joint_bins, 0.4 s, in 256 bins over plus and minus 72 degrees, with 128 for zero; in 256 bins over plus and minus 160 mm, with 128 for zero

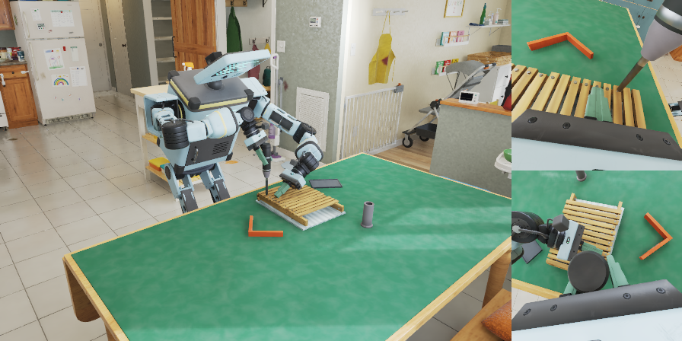R joints 118 23 -85 115 -117 82 -112, 502 3 212, 47 23 -85, 43 -90 0, 36. L joints 85 32 -71 82 -66 52 -68, 545 27 60, -4 -85 -53, -100 5 -1, 0. Torso joints 390. Base. Camera 1716 -1017 804, -73 57 -37, 62 78 0

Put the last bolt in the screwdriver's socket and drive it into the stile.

127 128 127 128 127 127 128 61 128 128 128 128 128 128 128 0 128 128 128 128
